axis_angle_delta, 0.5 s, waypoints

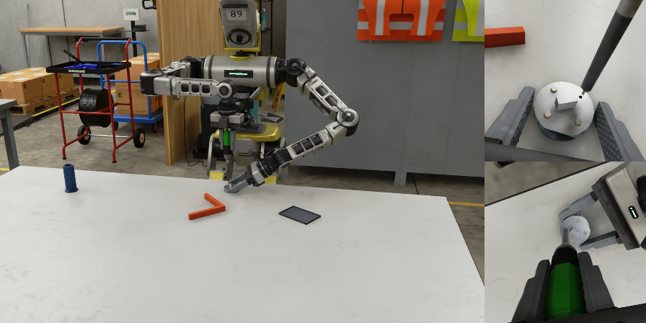R 373 16 168, 0 0 -100, 9 100 0, 27. L 385 35 16, 22 -83 -51, -97 -26 -1, 61. Base. Camera 2005 431 697, -92 -20 -33, -21 98 -1

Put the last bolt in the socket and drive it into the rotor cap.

right position: 0.0 0.0 0.1; gripper: 0.0
left position: 0.0 0.0 0.0; gripper: 4.5
base: 0.0 0.0 0.0
